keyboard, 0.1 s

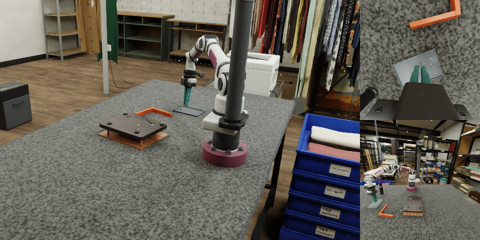R 55 543 1671, -8 99 -9, -54 4 84, 6. Camera 587, 2 36 93, 100 -4 0

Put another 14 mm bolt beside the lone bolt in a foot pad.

> a11 r7 s16 k3 e4 x1
